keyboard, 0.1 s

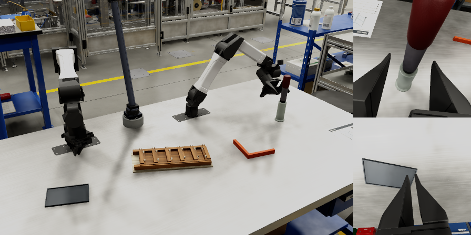R -351 762 1119, 11 98 -15, 78 1 63, 11. L 536 723 1632, 34 38 -86, -93 0 -37, 67. Camera 873, 1 48 88, 100 -2 0

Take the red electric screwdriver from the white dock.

L> d1 s2 x1
